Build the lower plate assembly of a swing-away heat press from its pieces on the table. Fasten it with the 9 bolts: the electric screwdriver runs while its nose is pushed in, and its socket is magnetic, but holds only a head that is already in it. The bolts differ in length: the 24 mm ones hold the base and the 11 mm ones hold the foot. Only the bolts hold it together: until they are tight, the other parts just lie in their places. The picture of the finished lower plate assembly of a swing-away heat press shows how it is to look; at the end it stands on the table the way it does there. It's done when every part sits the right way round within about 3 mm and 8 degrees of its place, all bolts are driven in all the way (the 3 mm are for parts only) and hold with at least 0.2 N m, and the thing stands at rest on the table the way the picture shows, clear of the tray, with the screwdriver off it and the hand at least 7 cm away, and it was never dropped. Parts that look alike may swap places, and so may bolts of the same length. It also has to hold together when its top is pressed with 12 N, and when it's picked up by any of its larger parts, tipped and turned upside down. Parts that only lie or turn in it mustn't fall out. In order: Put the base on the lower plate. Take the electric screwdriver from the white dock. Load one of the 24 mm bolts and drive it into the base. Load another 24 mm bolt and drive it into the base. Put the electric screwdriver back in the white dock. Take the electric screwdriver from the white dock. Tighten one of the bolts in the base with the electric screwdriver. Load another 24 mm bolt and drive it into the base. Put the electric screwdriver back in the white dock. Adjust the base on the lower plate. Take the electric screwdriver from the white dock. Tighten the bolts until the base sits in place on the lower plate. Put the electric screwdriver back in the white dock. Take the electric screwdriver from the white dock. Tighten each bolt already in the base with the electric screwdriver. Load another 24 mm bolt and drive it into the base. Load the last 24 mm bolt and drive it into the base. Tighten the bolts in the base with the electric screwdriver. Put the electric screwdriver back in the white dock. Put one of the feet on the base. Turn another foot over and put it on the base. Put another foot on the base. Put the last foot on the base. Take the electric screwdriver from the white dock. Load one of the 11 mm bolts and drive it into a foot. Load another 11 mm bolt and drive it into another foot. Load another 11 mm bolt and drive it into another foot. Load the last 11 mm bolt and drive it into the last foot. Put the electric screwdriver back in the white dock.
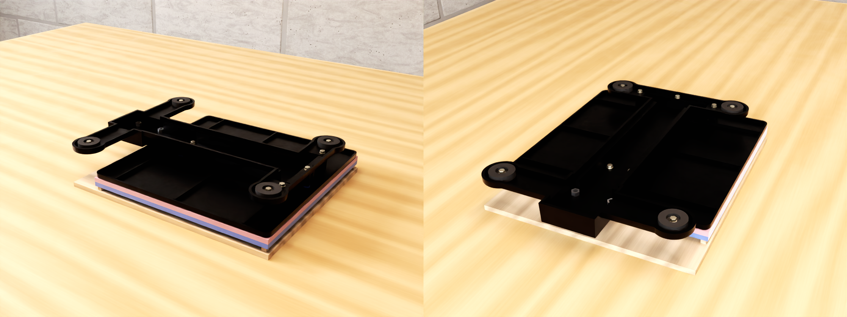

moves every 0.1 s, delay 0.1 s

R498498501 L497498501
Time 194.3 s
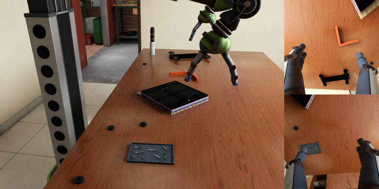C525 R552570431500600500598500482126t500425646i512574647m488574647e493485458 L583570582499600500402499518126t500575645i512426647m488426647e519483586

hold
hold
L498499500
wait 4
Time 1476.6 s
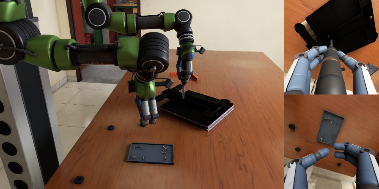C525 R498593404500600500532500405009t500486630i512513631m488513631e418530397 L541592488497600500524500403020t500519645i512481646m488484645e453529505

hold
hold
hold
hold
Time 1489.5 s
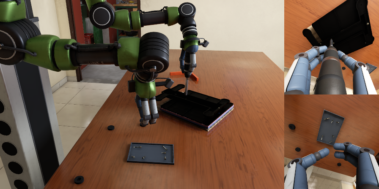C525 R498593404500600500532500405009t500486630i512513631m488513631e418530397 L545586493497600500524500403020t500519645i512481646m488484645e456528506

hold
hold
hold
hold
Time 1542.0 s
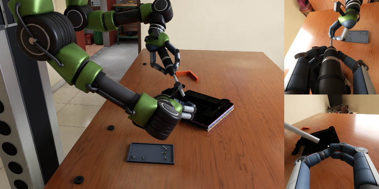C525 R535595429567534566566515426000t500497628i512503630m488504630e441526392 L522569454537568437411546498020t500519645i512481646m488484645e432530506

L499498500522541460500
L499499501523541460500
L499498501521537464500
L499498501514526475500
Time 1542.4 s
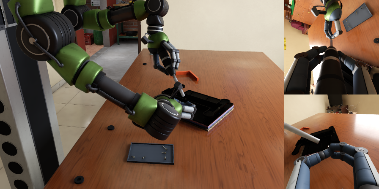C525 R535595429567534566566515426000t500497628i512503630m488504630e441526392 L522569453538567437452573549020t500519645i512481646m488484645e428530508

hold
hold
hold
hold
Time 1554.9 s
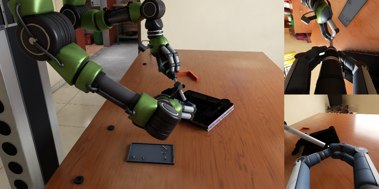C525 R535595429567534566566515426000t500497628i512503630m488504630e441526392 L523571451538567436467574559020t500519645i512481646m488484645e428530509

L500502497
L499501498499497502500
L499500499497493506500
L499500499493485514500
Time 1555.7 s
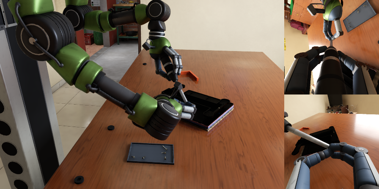C525 R535595429567534566566515426000t500497629i512503631m488504631e441526392 L523573449538568437431566530020t500519645i512481646m488484645e433530507

Rt500500499 L499499501479461539500
Rt500499500 L499498500479461539500
Rt500501500 L498498500479461539500
Ri500498499 L498499500479461539500
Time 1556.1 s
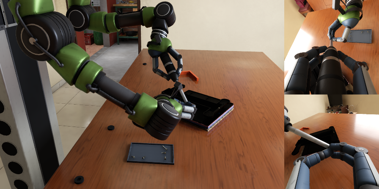C525 R535595429567534566566515426000t500496629i512504631m488504631e441526392 L523573449536569438407533483020t500519645i512481645m488484645e435530506

Rt500502499m500498499 L499499500479460539500
Rt500501500i500499499 L499499500479460539500
Rm500499499 L499499500478460539500
L499499500478460539500
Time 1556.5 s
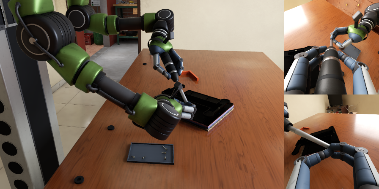C525 R535595429567534566566515426000t500496629i512504631m488504631e441526392 L523573449534570437420487442020t500519645i512481645m488484645e433530506

Rt500499500 L499499500478460539500
L498499500479460539500
Rt500500499 L498499500479460539500
Rt500502499i500498498m500497499 L498499500479460539500
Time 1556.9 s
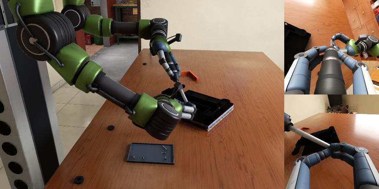C525 R535595429567534566566515426000t500496628i512504631m488505631e441526392 L524573449533569435464445424020t500519645i512481645m488484645e427530506

L499499500479460539500
L499499500479460538500
R499499500t500501500m500498499 L499499500479460538500
L499499500485470528500
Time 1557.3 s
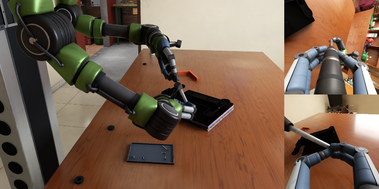C525 R535595429567534566566515426000t500497628i512504631m488504631e441526392 L524572449532567433523426437020t500519645i512481645m488484645e418528508

L498500500494487512500
Ri500499499 L499500500501500499500
L499500499503506494500
Rm500499499 L500500499503505495500
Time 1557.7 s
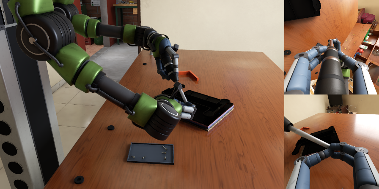C525 R535595429567534566566515426000t500497628i512504631m488504631e441526392 L524572448533567433536426443020t500519645i512481645m488484645e416528508

hold
hold
Rm500498499
hold
hold
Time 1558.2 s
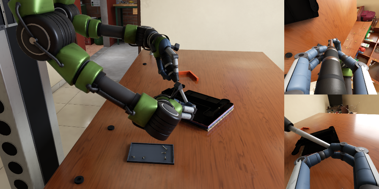C525 R535595429567534566566515426000t500497628i512504631m488505631e441526392 L524572448533567433532425442020t500519645i512481645m488484645e416528508

L499500500
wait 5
Rt500499500
R499499500
R499500499
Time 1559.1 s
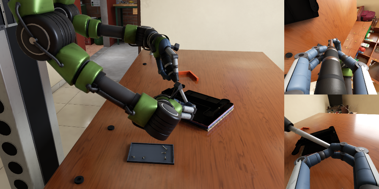C525 R535595429567534566566515426000t500497628i512504631m488505631e441526392 L524573448533567433532425442020t500519645i512481645m488484645e416528508

hold
R500501499 L499499500
R500502498m500499500
R501502498
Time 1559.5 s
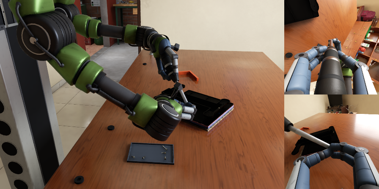C525 R535595429567534566566515426000t500496628i512504631m488504631e442526392 L524573448533567433532426442020t500519645i512481646m488484645e417528508

R501502497
R501502497
R501502497
R501503497
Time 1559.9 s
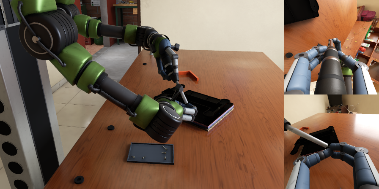C525 R535596428567534566566515426000t500496629i512504631m488504631e444525391 L524573448533567433532426441020t500519645i512481646m488484645e417528508

hold
R500502498
hold
hold
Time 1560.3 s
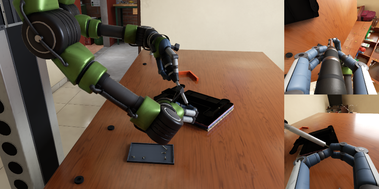C525 R536597427567534566566515426000t500496629i512504631m488504631e445525391 L524573448533567433532426441020t500519645i512481646m488484645e417528508

hold
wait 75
Rt500499501i500501500m500501500
Rt500496501i500504500m500503500
Rt500494501i500505500m500505500
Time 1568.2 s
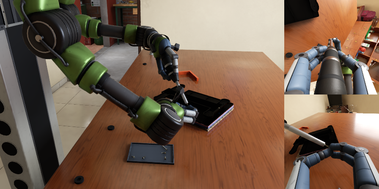C525 R536597427567534566566515426000t500494629i512505631m488505631e445525391 L524573448533567433532426441020t500519645i512481646m488484645e417528508

Ri500505500
Ri500503500
hold
hold
Rt500498500i500502500m500502500
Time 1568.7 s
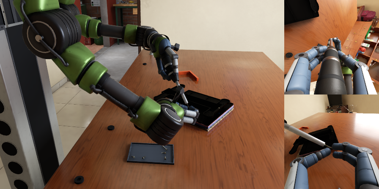C525 R536597427567534566566515426004t500489630i512510631m488510631e445525391 L524573448533567433532426441020t500519645i512481646m488484645e417528508

hold
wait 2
R498499500t500498500i500502500m500502500
R497498498 L498497502
R495497497 L498496503
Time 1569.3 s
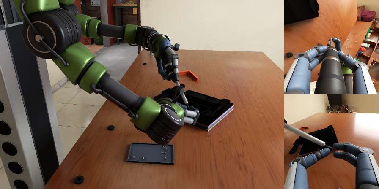C525 R536597427567534566566515426007t500487630i512512631m488511631e445525391 L524573448533567433532426441020t500519645i512481646m488484645e417528508

R493496493 L499494505
R490495490 L502492507
R485496486499500501500 L508491508
R482496483497500504500 L515491508
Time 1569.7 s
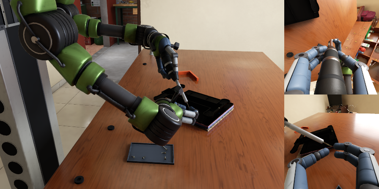C525 R534596425567534566566515426010t500486630i512513631m488513631e441526390 L524571450533567433532426441020t500519645i512481646m488484645e416528508

R476497480493500509500 L524492508501500500500
R471499480489500514500 L531493508503501500500
R464501480484501521500 L538493510506501500500
R460503482479502527500 L542494513510502501500
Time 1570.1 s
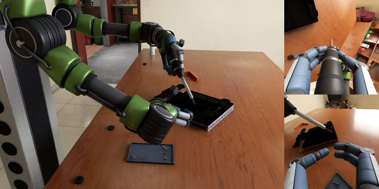C525 R527596419563546563564516425010t500486630i512513631m488513631e430529392 L531569452532568434532427440020t500519645i512481646m488484645e424529506

R458504483476504531500 L547495516515502503500
R459504483474506533500 L551495519519502505500
R460505484474509534500 L555496521522502507500
R462505485473510534500 L557496522524501508500
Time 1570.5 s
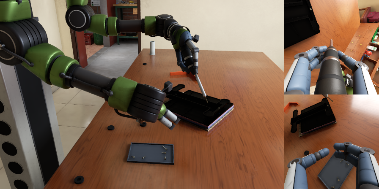C525 R514598413545577545556515418010t500486630i512513631m488513631e419530396 L546569457528578444533438429020t500519645i512481646m488484645e441530505

R463506487474511533500 L557497523526500510500
R465507488474512531500 L556497522527498512500
R469509490477511527500 L555497522527497514500
R475512491481510522500 L552498520526496516500
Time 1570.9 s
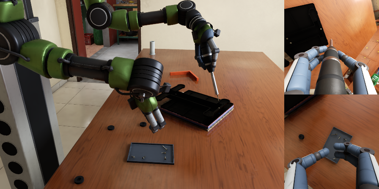C525 R504600408521596520543509410010t500486630i512513631m488513631e416530397 L562569464520591464537459417020t500519645i512481646m488484645e458528504

R482514494486507515500 L546501518524495516500
R488515496491505510500 L539505515520495514500
R493513498 L528509511515496511500
R496510499 L518513507511497508500i500526488
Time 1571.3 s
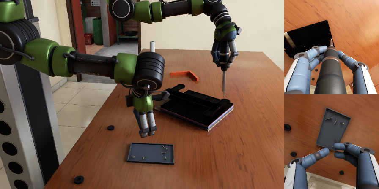C525 R496605406501600501533500406010t500486630i512513631m488513631e417530397 L578571471502600492546491412020t500519645i512481645m488484645e484517500

L509515504
L503516502
L500513501
R499500500 L499509500
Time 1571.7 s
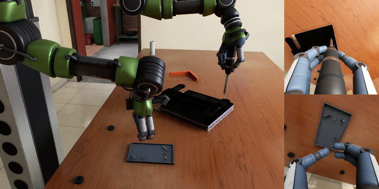C525 R496607405500600500533500406010t500486630i512513631m488513631e418530397 L581576473497600499548501412020t500519645i512481645m488484645e489514499

hold
hold
hold
hold
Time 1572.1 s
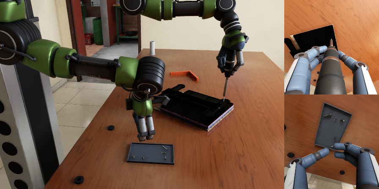C525 R496607405500600500533500406010t500486630i512513631m488513631e418530397 L581578473497600499548501412020t500519645i512481645m488484645e489514499

L499498500
hold
hold
hold
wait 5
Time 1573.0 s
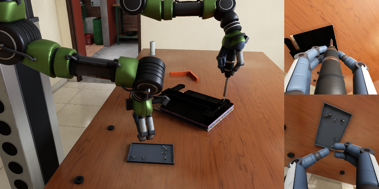C525 R496607405500600500533500406010t500486630i512513631m488513631e418530397 L582578473497600499548501412020t500519645i512481645m488484645e489514499

hold
hold
hold
hold
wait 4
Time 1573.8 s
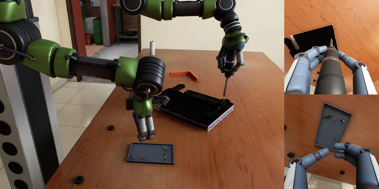C525 R496607405500600500533500406010t500486630i512513631m488513631e418530397 L582578473497600499548501412020t500519645i512481645m488484645e489514499

hold
hold
hold
hold
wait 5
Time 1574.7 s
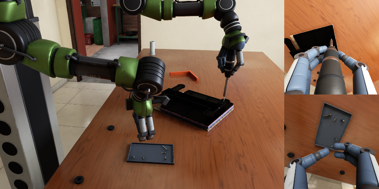C525 R496607405500600500533500406010t500486630i512513631m488513631e418530397 L582578473497600499548501412020t500519645i512481645m488484645e489514499

hold
hold
hold
hold
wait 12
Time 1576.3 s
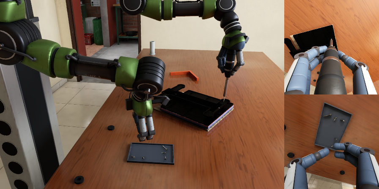C525 R496607405500600500533500406010t500486630i512513631m488513631e418530397 L582578473497600499548501412020t500519645i512481645m488484645e489514499

L499499500
L499500500
L499502500
L498503500
L498504500
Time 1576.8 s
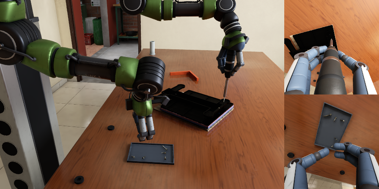C525 R496607405500600500533500406010t500486630i512513631m488513631e418530397 L582579473497600499548501412020t500519645i512481645m488484645e489514499

L498503500
L499502500
L500501499
L500500500
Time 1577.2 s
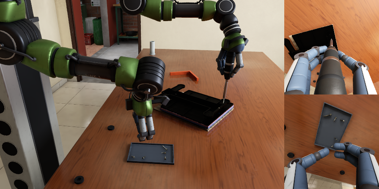C525 R496607405500600500533500406010t500486630i512513631m488513631e418530397 L582580473497600499548501412020t500519645i512481645m488484645e489514499

hold
L498499501
L497499500
hold
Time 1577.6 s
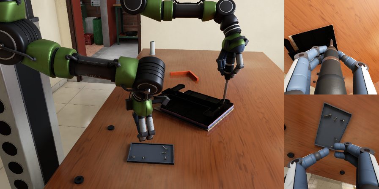C525 R496607405500600500533500406010t500486630i512513631m488513631e418530397 L582581473497600499548500412020t500519645i512481645m488484645e489514499

L498499499
hold
L500498499
L500499500
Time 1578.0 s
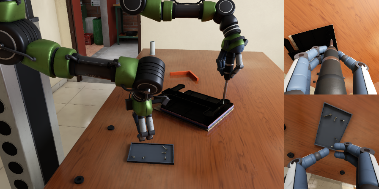C525 R496607405500600500533500406010t500486630i512513631m488513631e418530397 L581581473497600499548501412020t500519645i512481645m488484645e489514499

L499499501
hold
hold
L498498500
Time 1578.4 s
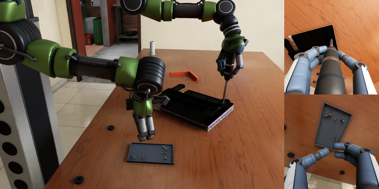C525 R496607405500600500533500406010t500486630i512513631m488513631e418530397 L581581473497600499548501412020t500519645i512481645m488484645e489514499

L498498499
L499498499
hold
L500499500
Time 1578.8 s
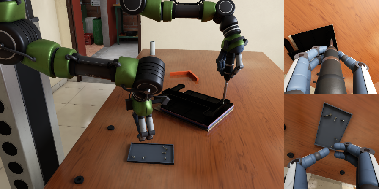C525 R496607405500600500533500406010t500486630i512513631m488513631e418530397 L581581473497600499548500412020t500519645i512481645m488484645e489514499

L499499501
hold
L498499501
L498500500
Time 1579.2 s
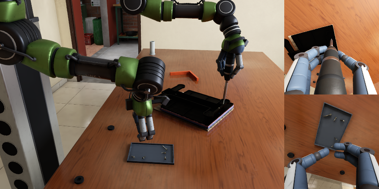C525 R496607405500600500533500406010t500486630i512513631m488513631e418530397 L581581473497600499548500412020t500519645i512481645m488484645e489514499

L498501500
L499501500
L499501500
L499500500
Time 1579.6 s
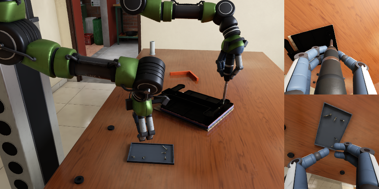C525 R496607405500600500533500406010t500486630i512513631m488513631e418530397 L581582473497600499548500412020t500519645i512481645m488484645e489514499

L499500500
hold
hold
hold
hold
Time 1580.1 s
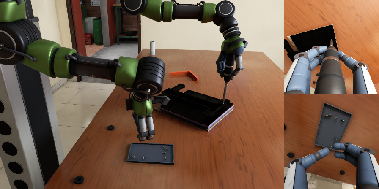C525 R496607405500600500533500406010t500486630i512513631m488513631e418530397 L581583473497600499548500412020t500519645i512481645m488484645e489514499

hold
hold
hold
hold
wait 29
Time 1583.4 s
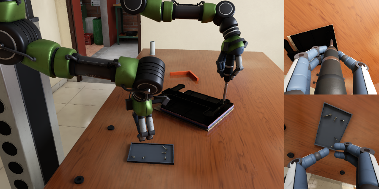C525 R496607405500600500533500406010t500486630i512513631m488513631e418530397 L581583473497600499548500412020t500519645i512481645m488484645e489514499

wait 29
L498500500
L498503500
L498505500
L498506500
